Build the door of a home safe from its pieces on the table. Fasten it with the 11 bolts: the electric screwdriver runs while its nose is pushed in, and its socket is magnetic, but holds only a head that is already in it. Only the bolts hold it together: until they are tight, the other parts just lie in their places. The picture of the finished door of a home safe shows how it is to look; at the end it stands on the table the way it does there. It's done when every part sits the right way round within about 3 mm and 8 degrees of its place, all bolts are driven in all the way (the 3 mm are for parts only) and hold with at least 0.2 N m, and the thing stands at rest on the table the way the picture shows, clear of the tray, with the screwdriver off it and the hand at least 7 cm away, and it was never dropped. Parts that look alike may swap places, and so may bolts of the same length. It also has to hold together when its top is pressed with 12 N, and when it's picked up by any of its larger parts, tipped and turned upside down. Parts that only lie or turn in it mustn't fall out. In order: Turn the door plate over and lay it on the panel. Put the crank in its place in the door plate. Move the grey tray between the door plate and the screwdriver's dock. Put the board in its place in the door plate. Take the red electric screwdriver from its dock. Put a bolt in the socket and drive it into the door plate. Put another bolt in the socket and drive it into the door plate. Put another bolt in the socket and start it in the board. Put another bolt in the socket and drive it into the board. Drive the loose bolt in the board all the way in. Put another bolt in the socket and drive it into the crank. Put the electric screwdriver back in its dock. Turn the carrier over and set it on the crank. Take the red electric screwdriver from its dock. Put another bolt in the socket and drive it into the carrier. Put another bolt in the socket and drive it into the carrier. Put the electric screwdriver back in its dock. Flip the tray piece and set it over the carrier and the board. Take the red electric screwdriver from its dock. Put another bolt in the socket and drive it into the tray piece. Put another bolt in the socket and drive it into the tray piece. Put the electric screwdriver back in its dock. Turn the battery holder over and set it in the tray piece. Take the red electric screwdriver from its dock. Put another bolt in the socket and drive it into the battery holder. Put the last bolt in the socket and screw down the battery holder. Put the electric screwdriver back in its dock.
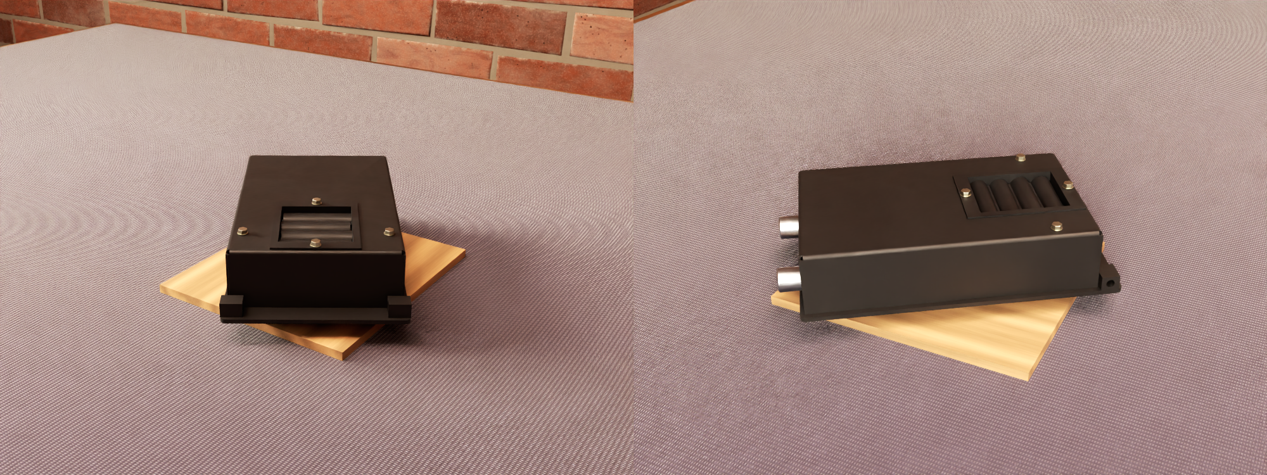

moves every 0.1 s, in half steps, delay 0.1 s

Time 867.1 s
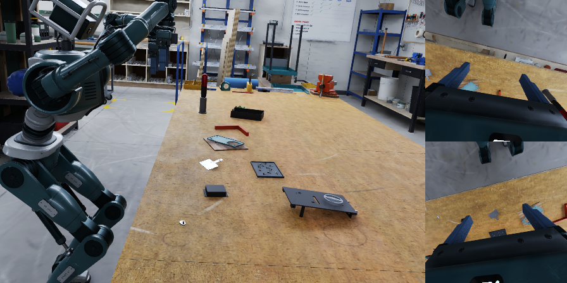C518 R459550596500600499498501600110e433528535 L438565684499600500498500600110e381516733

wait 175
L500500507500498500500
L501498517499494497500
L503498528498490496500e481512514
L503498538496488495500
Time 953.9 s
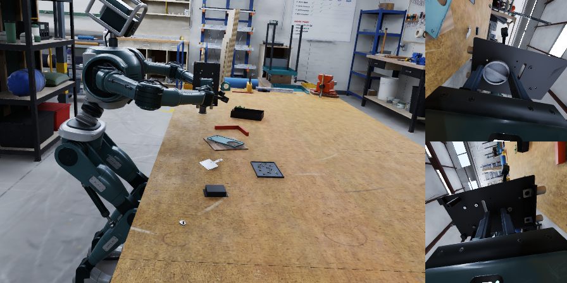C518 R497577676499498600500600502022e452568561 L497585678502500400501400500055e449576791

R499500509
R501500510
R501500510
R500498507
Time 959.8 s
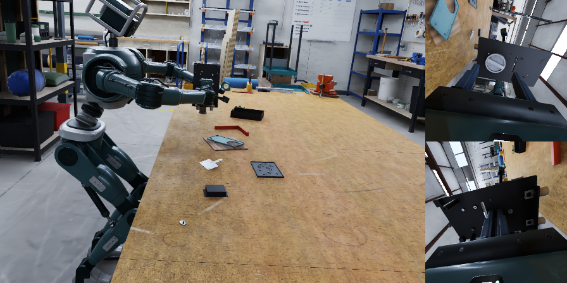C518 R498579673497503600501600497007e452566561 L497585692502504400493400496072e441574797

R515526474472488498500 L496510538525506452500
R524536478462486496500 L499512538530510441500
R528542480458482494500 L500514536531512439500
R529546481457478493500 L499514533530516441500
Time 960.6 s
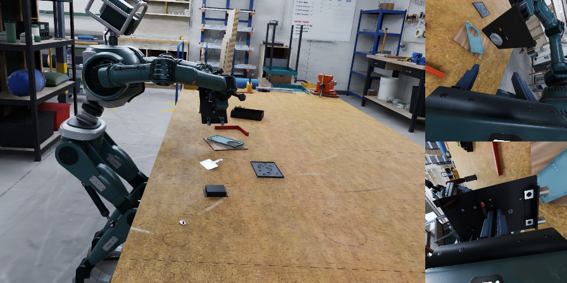C518 R507596664476558578518582445007e462549574 L496591706501543410421445472072e436566801

R530542479459470482500 L501514534530532448500
R530540477461468479500 L498514535530536451500
R528536476462468477500 L499514538532540452500
R530538472462466475500 L499514538534544453500
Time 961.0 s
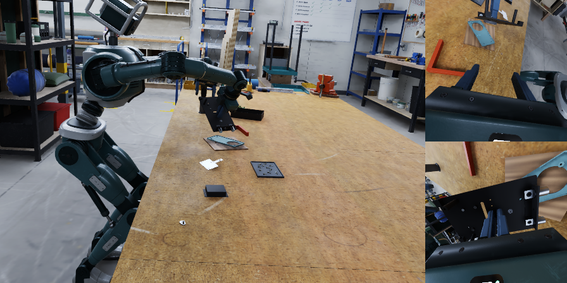C518 R515607658471584546546554429007e470544591 L496594715500565424401490491072e436563801

R534536474464464474500 L496512538533546454500e504482498
R534536477469464475500 L497510537531546461500
R529536481475468476500 L497510537532548463500
R522536486483476482500 L499512538530552465500
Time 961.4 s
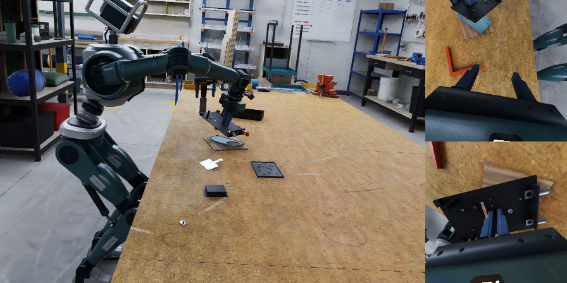C518 R521615653479596519569528434007e473542599 L496597722500580440404517523072e436560801

R513532492490484486500e501516513 L498510539531556468500
R504528498 L498510542533558472500e507488493
R500520500 L498508542531558475500
R502508501500500500500 L499504538530558479500
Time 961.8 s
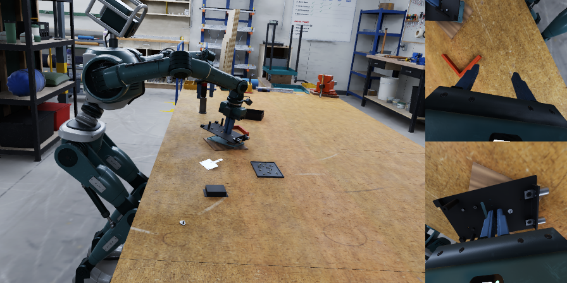C518 R523623651486598511577518439007e473546602 L496599732499592461429526565072e438559800

R500504500 L499510538531558482500
R500502500 L501510539532560485500
L499508538531560489500
L499506533526552493500
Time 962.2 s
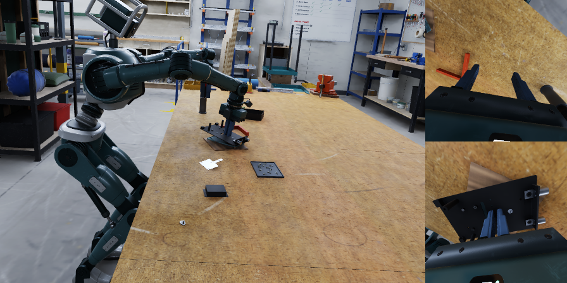C518 R524624651486598511577518439007e474547603 L496601741499599487474512596072e441557798

L499504526521542497500e506490494
R499494502 L499502519516530498500
L498500511508518498500
hold
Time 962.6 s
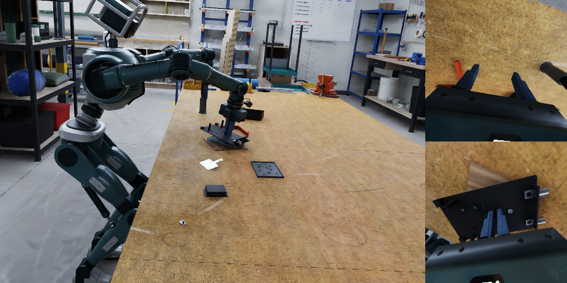C518 R524624651486598511577518439007e474547603 L496602745499600499496501600072e442556797

L499500502
L500500500500500500500
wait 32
R501498498
R499500497
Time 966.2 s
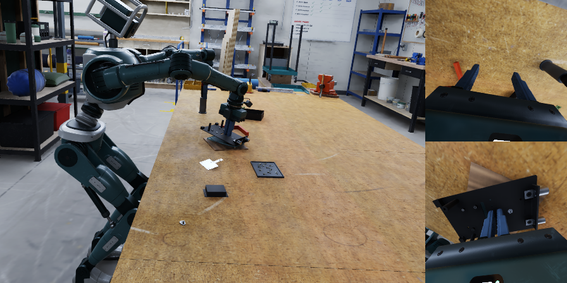C518 R524624651486598511577518439007e474547603 L496602745499600499498501600072e441556797

R499502497
R501502498
R500500500
R500498500
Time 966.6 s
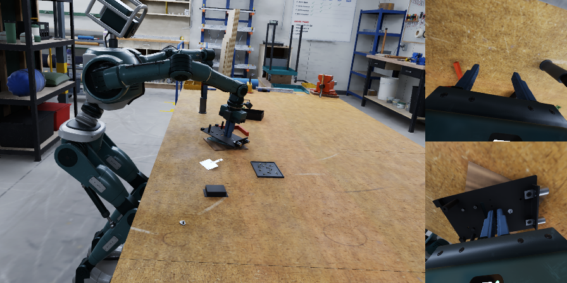C518 R524626651485598511577518439007e474548603 L496602745499600499498501600072e441556797

R500498500
hold
R500498500
hold
R497498501
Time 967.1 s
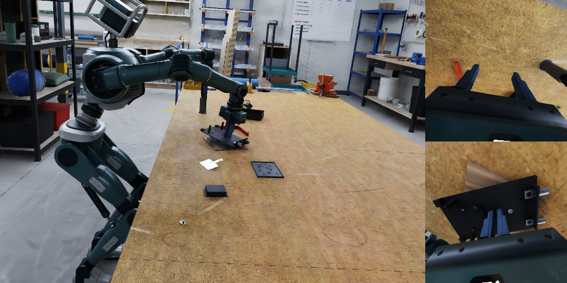C518 R524627651486598511578518439007e474548603 L496602745499600499498501600072e441556797

hold
R498500499
hold
hold
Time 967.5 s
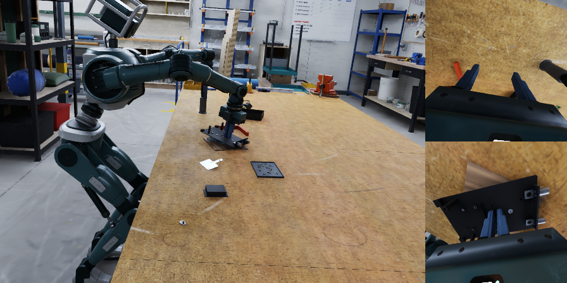C518 R524627651486598511578517439007e474548603 L496602746499600499498501600072e441556797

hold
hold
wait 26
R499496502500500500500
hold
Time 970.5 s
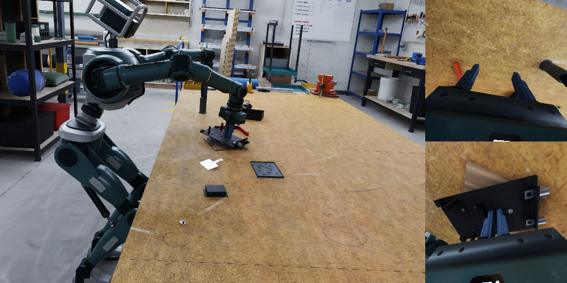C518 R524627651486598511578517439007e474549603 L496602745499600499498501600072e441556797

hold
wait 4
R498494499501500503500
R498494499501502506500
R501494498
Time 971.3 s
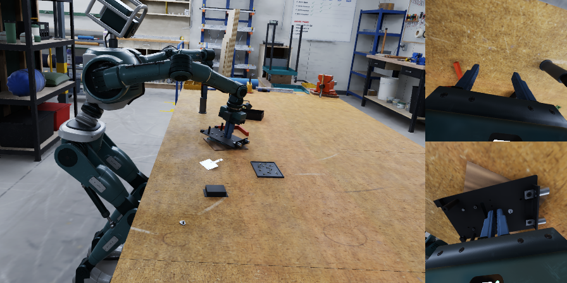C518 R524627651486598510578518439007e474548603 L496602745499600499498501600072e441556797

R501494498501500503500
R504494498501500503500
hold
R504496498
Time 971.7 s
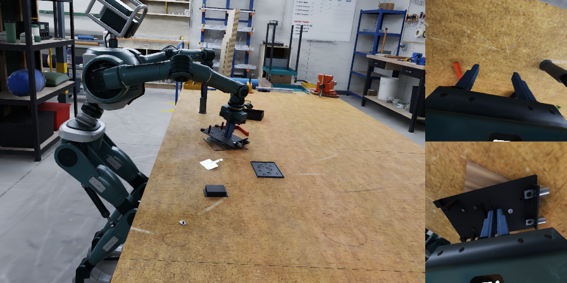C518 R524627651484598511577520439007e474549603 L496602745499600499498501600072e441556797

hold
R504496498
R504496498
R504498498499500497500
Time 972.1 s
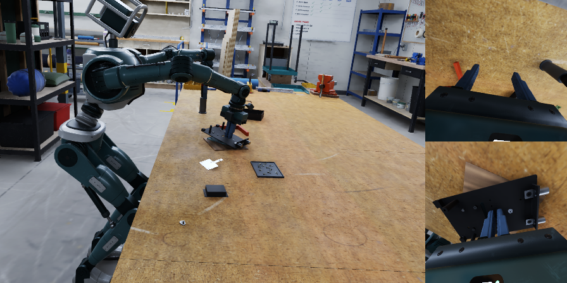C518 R525627650483598511577520439007e475550604 L496602745499600499498501600072e441556797

R503500499496500495500
R503500499494500494500
R503502499496500492500
R500502500496500492500
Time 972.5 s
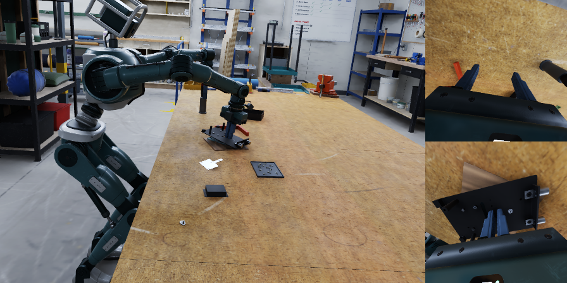C518 R525627650487599508577515438007e474549604 L496602745499600499498501600072e441556797

R500502500496500492500e499496494
R501502498494500491500
R501502498494500491500e499500494
R501500498493500493500
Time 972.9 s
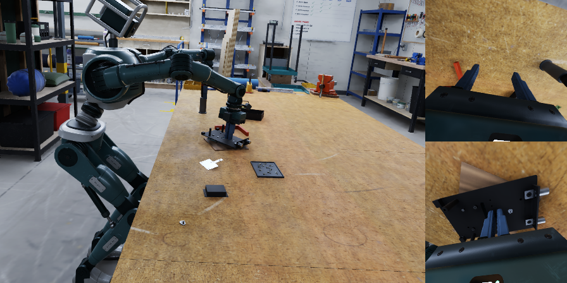C518 R525629650493600504578507438007e474548603 L496602745499600499498501600072e441556797

R500500500494500494500
R500500500
R499502502
R499504502
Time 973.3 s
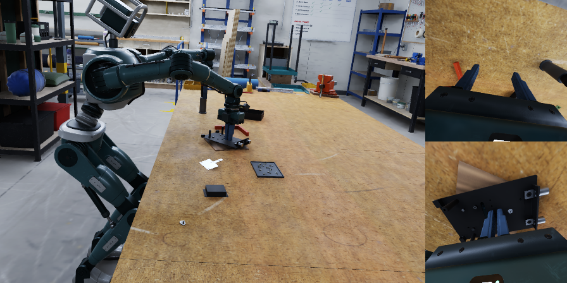C518 R525629650497600501578503438007e474547603 L496602745499600499498501600072e441556797

R500504500
R500506500
R500508500
hold
R500500500500500500500
hold
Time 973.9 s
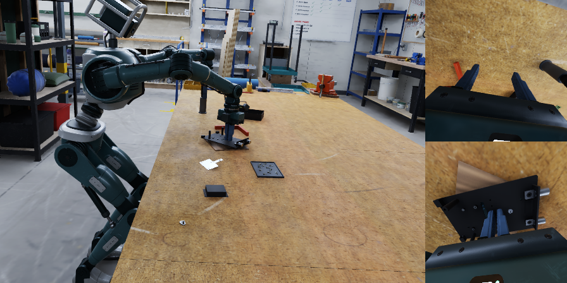C518 R525630650497600500578502438007e474547604 L495602745499600499498501600072e441556797

hold
hold
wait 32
R500500500502500501515
hold
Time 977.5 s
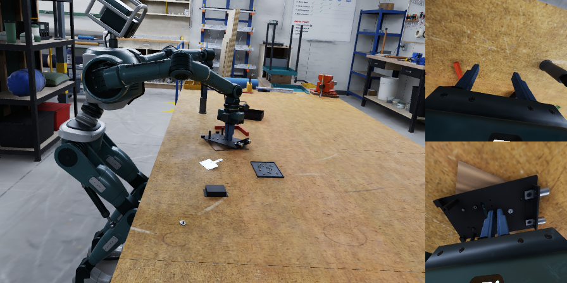C518 R525630650498600500578502438007e474547604 L496602745499600499498501600072e441556797

hold
hold
hold
hold
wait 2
